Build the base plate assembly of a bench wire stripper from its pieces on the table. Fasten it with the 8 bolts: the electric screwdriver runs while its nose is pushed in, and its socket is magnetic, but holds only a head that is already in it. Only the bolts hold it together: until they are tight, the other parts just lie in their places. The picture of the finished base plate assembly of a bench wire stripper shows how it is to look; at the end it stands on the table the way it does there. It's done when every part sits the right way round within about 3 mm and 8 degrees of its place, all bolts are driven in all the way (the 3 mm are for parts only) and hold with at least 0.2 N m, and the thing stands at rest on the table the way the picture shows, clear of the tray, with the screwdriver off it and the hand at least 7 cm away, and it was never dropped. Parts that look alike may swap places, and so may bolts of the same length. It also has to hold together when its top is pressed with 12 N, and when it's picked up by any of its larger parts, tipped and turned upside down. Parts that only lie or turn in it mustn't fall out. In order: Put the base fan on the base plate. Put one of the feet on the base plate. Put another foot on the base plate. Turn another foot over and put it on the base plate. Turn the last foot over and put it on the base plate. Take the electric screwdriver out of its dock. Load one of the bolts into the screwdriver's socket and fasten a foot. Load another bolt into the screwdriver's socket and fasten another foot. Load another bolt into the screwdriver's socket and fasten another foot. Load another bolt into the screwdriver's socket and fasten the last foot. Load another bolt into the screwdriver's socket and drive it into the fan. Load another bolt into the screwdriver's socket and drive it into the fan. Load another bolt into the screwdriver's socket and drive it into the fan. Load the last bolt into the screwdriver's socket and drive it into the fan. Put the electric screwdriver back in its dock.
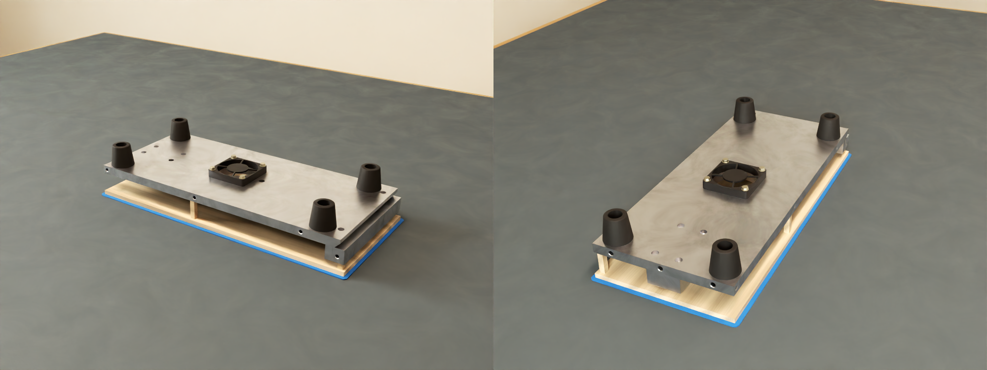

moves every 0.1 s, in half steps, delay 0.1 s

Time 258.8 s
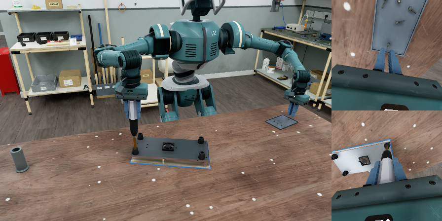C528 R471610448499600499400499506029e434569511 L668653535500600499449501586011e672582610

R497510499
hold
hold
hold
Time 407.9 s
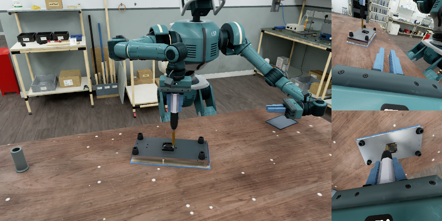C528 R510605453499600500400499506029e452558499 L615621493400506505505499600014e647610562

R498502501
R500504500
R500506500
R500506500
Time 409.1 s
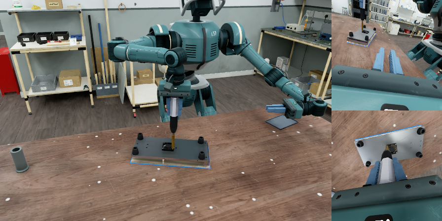C528 R509609453499600500400499506029e451560499 L615621493400506505505499600014e647610562

R500510500
hold
R500508500
hold
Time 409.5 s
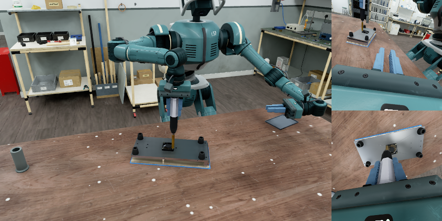C528 R509609453499600499400499506029e452560499 L615621493400506505505499600014e647610562

hold
hold
hold
Re501542497
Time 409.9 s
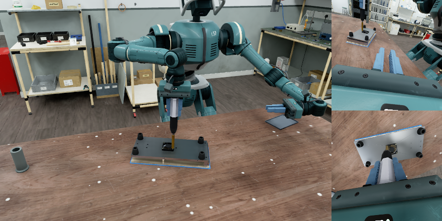C528 R509610453498600499400499506029e452560499 L615621493400506505505499600014e647610562

R500508500 Le500504500
Re497522499
Le497492497
Re498508501
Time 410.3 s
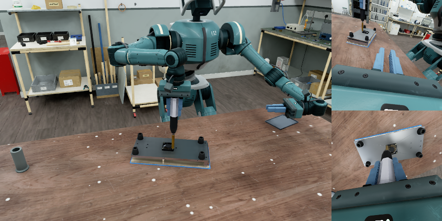C528 R509609453498600499400499506029e452564499 L615621493400506505505500600014e647609562

R500510500 Le503508501
hold
hold
hold
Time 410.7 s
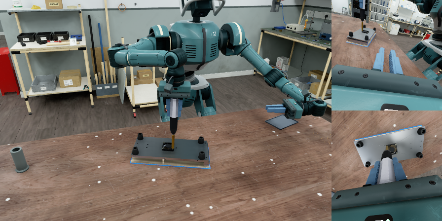C528 R509610453499600499400499506029e452566499 L615621493400506505505499600014e647610562

hold
hold
hold
hold
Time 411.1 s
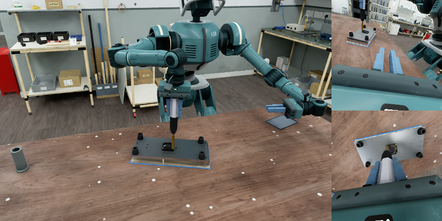C528 R509610453499600499400499506029e452566499 L615621493400506505505499600014e647610562

R500510500
hold
hold
hold
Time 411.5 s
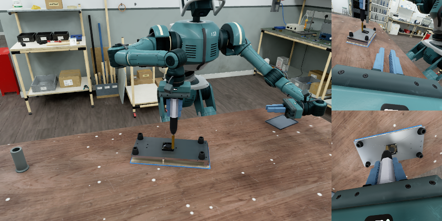C528 R509610453499600499400499506029e452566499 L615621493400506505505499600014e647610562

hold
hold
hold
R500510500
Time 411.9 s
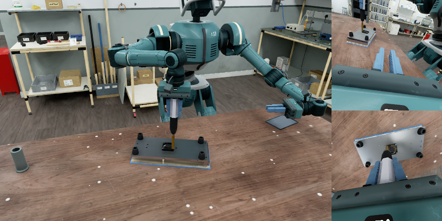C528 R509610453499600499400499506029e452566499 L615621493400506505505499600014e647610562

hold
hold
hold
hold
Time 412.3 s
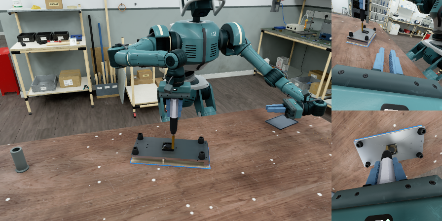C528 R509610453499600499400499506029e452566499 L615621493400506505505499600014e647610562

hold
R500510500
hold
hold
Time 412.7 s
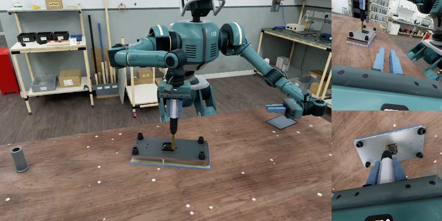C528 R509611453499600499400499506029e452566499 L615621493400506505505499600014e647610562

hold
hold
hold
R500510500
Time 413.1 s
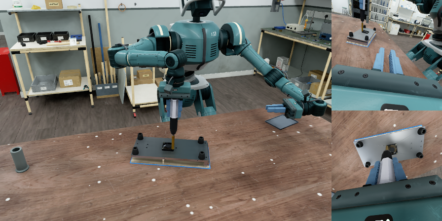C528 R509611453499600499400499506029e452566499 L615621493400506505505499600014e647610562

hold
hold
hold
hold
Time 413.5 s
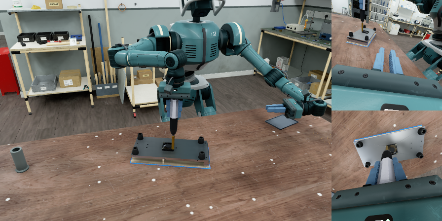C528 R509611453499600499400499506029e452566499 L615621493400506505505499600014e647610562

hold
R500510500
hold
hold
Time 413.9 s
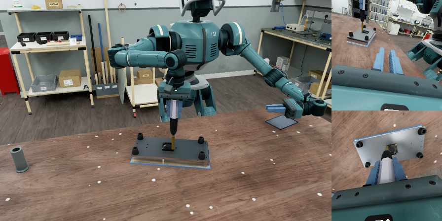C528 R509611453498600499400499506029e452566499 L615621493400506505505499600014e647610562

hold
hold
Re502532499
hold
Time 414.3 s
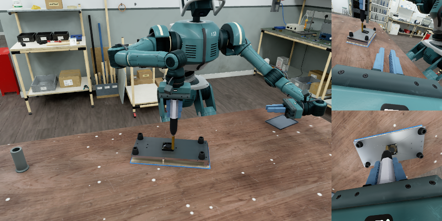C528 R509611453499600499400499506029e452566499 L615621493400506505505499600014e647610562

R500510500
hold
hold
hold
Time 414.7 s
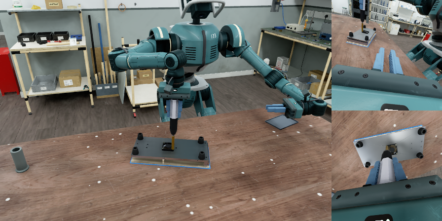C528 R509611453499600499400499506029e452570499 L615621493400506505505500600014e648612563

hold
hold
hold
hold
R500510500
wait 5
Re502520499
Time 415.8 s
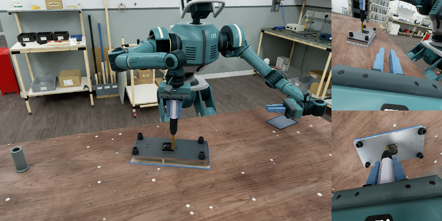C528 R509611453499600499400499506029e452570499 L615621493400506505505499600014e648612563

Le499500498
hold
hold
hold
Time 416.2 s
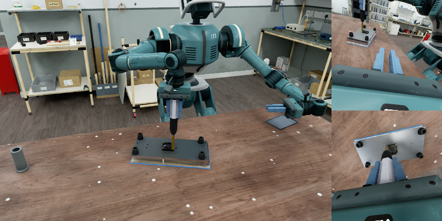C528 R509611453499600499400499506029e452571499 L615621493400506505505500600014e648612563

hold
hold
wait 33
L500500500
R502500499 L501502504498502494500
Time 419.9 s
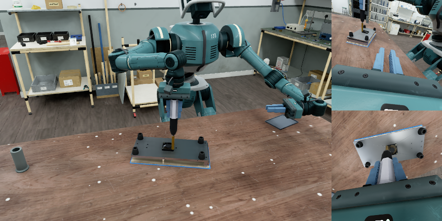C528 R509611453499600499400499506029e452571499 L615621493400506505505499600014e648612563

R502490499 L505502509493502485500
R500482500 L509502514490502476500
R501472502 L514502519488504468500
R501448504 L521500525485504459500
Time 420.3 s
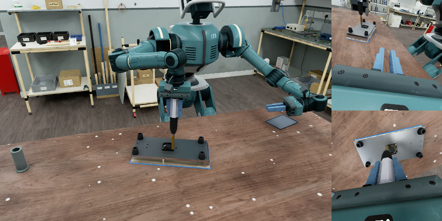C528 R509609452499600500400499506029e453570498 L616622496402519506506504600014e650611565

R501434502e508462498 L526500529479506448500
R494420500e503438503 L530502535477510440500
R480416498e495426512 L534500540476514432500
R449434497e474436523 L539498542477516428500
